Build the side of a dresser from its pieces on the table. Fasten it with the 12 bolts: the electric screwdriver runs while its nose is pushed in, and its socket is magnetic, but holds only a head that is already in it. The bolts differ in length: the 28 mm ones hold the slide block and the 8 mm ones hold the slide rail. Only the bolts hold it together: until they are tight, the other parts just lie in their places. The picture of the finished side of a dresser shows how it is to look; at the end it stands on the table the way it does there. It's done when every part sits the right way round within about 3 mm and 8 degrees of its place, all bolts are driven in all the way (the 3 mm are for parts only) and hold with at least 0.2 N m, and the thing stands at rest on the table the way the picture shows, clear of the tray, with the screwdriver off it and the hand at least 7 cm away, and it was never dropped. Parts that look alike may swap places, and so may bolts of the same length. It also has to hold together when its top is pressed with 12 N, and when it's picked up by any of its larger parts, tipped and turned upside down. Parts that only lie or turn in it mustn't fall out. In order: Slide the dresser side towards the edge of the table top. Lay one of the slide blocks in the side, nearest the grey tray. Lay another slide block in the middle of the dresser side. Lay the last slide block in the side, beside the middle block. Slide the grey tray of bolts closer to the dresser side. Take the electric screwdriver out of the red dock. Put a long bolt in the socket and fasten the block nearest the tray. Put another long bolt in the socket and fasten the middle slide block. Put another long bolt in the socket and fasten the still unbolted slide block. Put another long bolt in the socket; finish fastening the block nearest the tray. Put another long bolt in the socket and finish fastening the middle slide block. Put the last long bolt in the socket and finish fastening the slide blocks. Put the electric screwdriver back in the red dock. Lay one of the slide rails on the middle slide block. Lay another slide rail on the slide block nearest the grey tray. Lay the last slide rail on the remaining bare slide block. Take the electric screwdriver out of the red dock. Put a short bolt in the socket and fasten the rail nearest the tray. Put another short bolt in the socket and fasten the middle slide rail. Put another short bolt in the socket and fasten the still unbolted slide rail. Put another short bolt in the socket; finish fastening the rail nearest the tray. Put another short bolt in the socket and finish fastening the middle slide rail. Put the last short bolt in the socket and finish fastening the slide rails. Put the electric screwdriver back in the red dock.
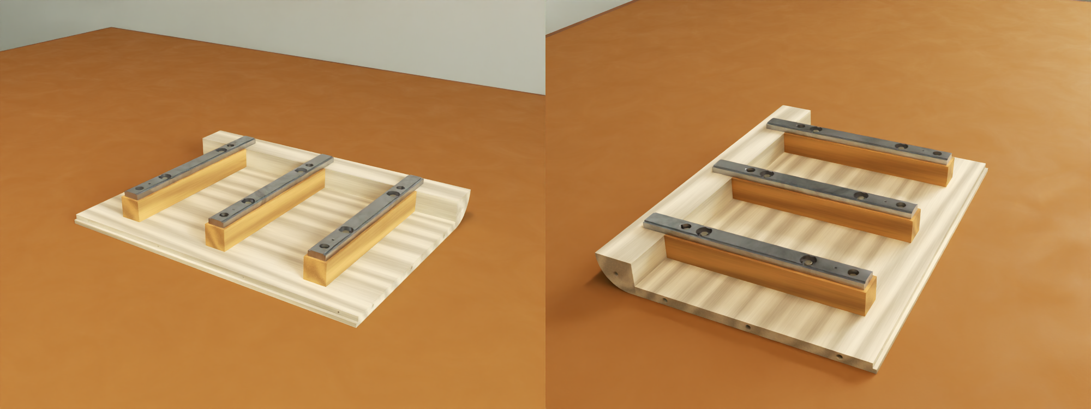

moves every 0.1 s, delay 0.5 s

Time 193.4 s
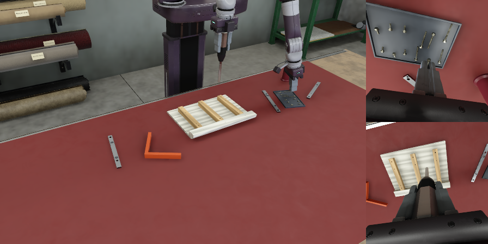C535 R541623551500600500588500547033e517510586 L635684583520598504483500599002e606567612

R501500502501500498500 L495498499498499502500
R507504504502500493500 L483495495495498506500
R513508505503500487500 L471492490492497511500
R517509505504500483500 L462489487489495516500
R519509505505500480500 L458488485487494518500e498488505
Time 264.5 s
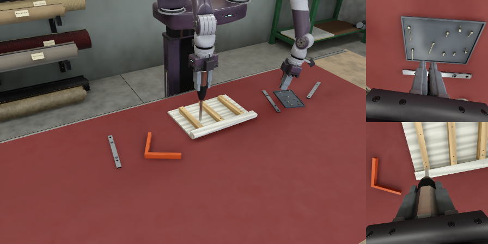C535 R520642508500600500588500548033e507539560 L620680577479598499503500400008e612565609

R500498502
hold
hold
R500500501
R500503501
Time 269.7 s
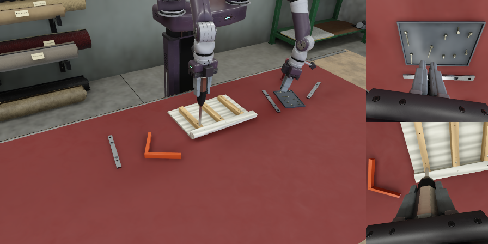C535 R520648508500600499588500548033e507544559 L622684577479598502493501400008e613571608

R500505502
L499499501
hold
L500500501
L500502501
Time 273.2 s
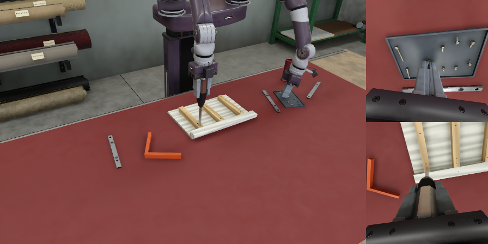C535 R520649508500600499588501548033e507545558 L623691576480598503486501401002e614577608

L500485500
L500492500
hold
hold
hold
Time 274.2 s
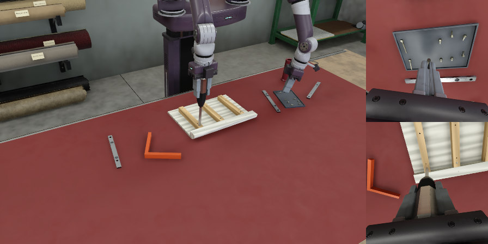C535 R520649508500600499588501548033e507545558 L624683576480598504486501401002e613571608

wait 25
L499499500
R496505503500500496500 L496498500500492500500
R491504503500500491500 L492496499501481501500
R486505504500500487500 L489495497503471502500
R483506504499500484500 L486496495504464504500
R483507504499501485500 L485496495504461505500
R485508503500501487500 L486495495505460506500
R490506503500500492500 L486496496506460507500
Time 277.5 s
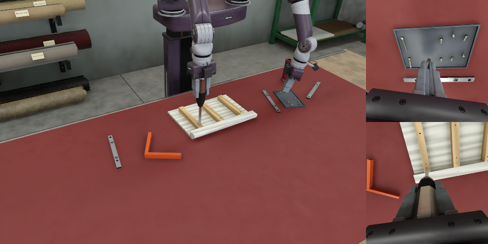C535 R518649508506600498588496548033e504544558 L622682576479598501500501400002e613569608

R495503503500500497500 L486495496506460507500
R498499502 L486495497506460508500
R498496502 L485494498506461509500
R497491503 L485494498507461510500
R496485503 L485495498508462511500
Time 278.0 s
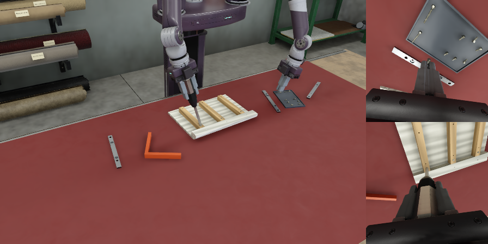C535 R510651509533594496583473548033e490545558 L614680573473596493566513426002e611566608

R497474503 L486494497508462511500
R499468504 L485494497508462512500
R509470513501500498500 L485495497509463513500
R523476523503499496500 L486495496510463514500
R534485530504499494500 L486495496510463515500
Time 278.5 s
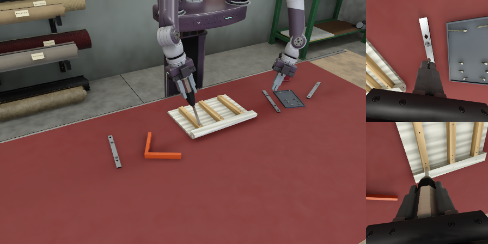C535 R508648509532595497584474548033e490542559 L606678571466593483594533492002e610562609

R539494534505499493500 L485494497510464515500
R540498536505499493500 L485493498510465515500
R539497538505499493500 L485494498511465516500
R538496539505499493500 L485494498512465518500
R538496539505499493500 L485494498512466518500
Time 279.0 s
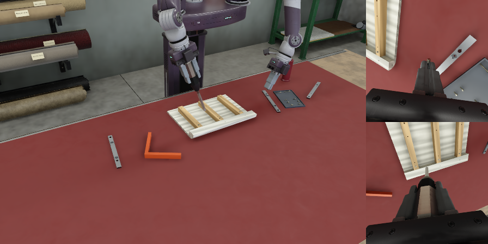C535 R516635517537593499582468548033e492531567 L598675568460588473564547561002e608561608

R539497539505499493500 L487494497512468518500
R540497538505499493500 L487495497511470517500
R538497536505499493500 L490496498509476514500
R535498534505499493500 L493497499506483511500
R527498527504499495500 L497498499503491506500
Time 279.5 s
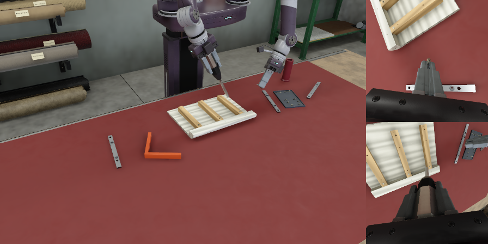C535 R538634537548587507577454545033e501528573 L590672566455582465496538592002e606559608

R518498519502499496500 L499499500501497502500
R509498511 L499499501
R503498504501500499500
R500498502501500499500
L499500501500500500500
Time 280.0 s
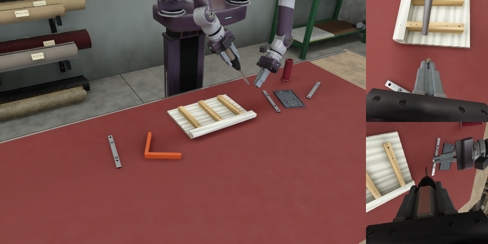C535 R557634554557581514570443542033e510528578 L585670565452577458454518587002e605559607

hold
L500499501
hold
hold
hold
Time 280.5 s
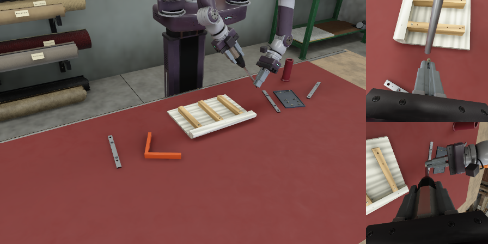C535 R560634556559579515569441542033e511528579 L585671565452577458453518587002e605559607

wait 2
R500499501
R499503503
R499506504
R501506504
R502504503 L500498501
hold
R500499501
hold
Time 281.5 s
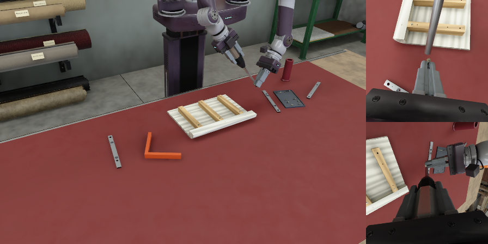C535 R560636557559579515569441542033e511529578 L585670565452577458453518587002e605559607

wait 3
R499497501
R500497501
R501499502
R501500502
R500500501
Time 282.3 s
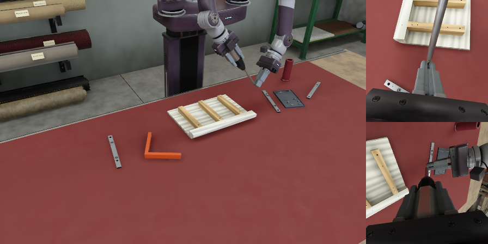C535 R561637557559579515569441542033e512530578 L585670565452577458453518587002e605559607

R500499501503504501500
R500499501508511502500
R500500501511515503500 L499499501
R500500501511515503500
R500499501511515503500
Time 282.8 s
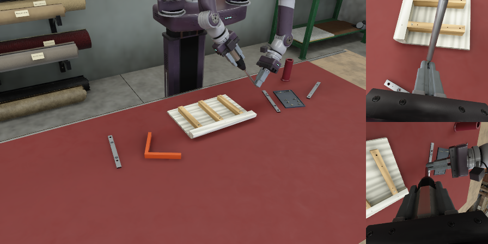C535 R561638558559579516569440542033e512531578 L585670565452577458453518587002e605559607

R500499501511515503500
R500499501511515503500
R500499502510515503500
R500499501507511502500
R500499501
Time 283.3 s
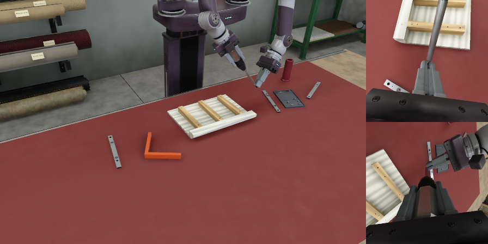C535 R561638558559579516579439512033e513530577 L585670565452577459453518587002e605559607

hold
hold
Re498505504
R500499501502503500500
R500499501506509501500
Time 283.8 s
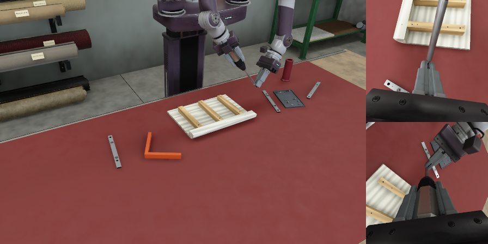C535 R561638558558580515581443486033e513530577 L585670565452577459453518587002e605559607

R500498501510513502500
R500499501511515503500
R500499501511515503500
R500499501511515503500
R499499501511515503500
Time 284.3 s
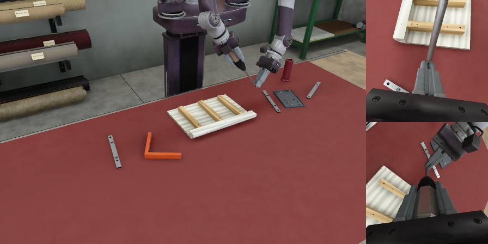C535 R561638558559580515581445479033e513530578 L585670565452577458453518587002e604559608

R500499501511515503500
R500499501509512502500
R500499501504507501500
hold
hold
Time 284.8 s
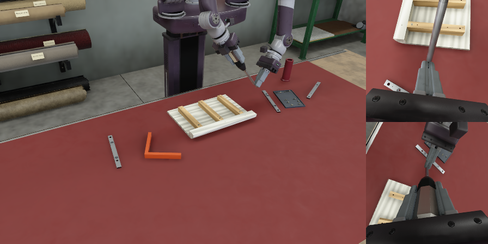C535 R561638558558580516571459443033e513530577 L585670565452577458453517587000e604559608

hold
hold
R499498501
R499497501
hold
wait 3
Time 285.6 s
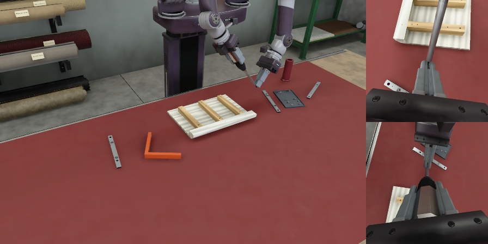C535 R561638558558580516567464434033e513530577 L585670565452577458453518587002e604559607

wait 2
L500500501500500500510
hold
L500499501500500500497
R495493500 L504491505499502499500
R491488498 L510483511498505497500
R487484498497496501500 L512487513494514491500
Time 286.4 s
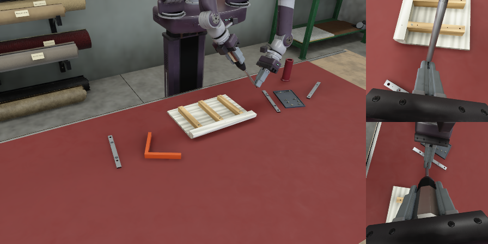C535 R561638558558580516567464435033e513530577 L585670565452577458453517587012e604559607

R485484499493492503500 L512497511489525484500
R487490501490488505500 L510504510487531481500
R490497503488484507500 L510505508488533481500
R491500504487482508500 L510506508488534482500
R491500504487482508500 L510505508488534483500
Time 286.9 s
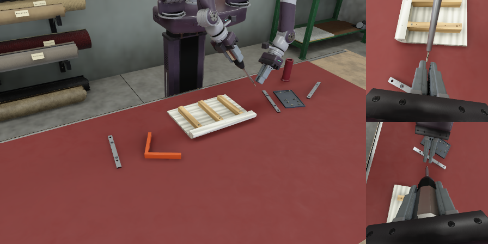C535 R558634557557580516568463437033e511527579 L589666568453578460464524590007e606555611

R491501504488482508500 L510505508489534484500
R491501504489481509500 L511506508489534484500
R490501504490480509500 L510507507490535484500
R491500503490480509500 L510506507490535485500
R491500504491480509500 L509505508491536486500
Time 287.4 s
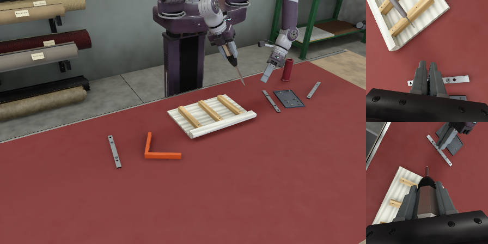C535 R551633558540591511589464471033e510522585 L596669573458585468539548578007e607555613

R491500504492480509500 L509505508491536486500
R491500504493480509500 L509505508491536487500
R491501504494480509500 L510505508492537488500
R492500503496483509500 L510504508492537489500
R494499503497486507500 L510504509493537489500
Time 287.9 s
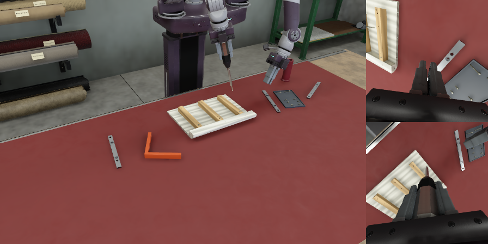C535 R547634560522597506597478507033e513519589 L601673576463590476585543531007e608557614

R495499503497489505500 L510504509493537490500
R496499503498492504500 L509505508494538491500
L509506507495538491500
R500498500500499501500 L510506506495538492500e502504496
Re500502500 L509505506495536493500
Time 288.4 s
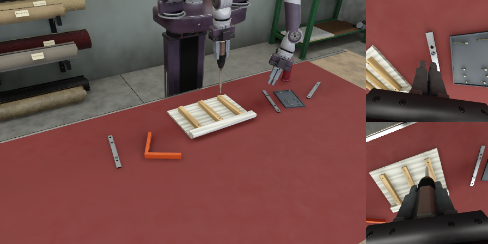C535 R542635561504600500590496542033e517519591 L607676580470594486586520454007e608559615

R499499501 L508504506496534494500
L507503505497527496500
L505501504498519497500
L503501503499510498500
hold
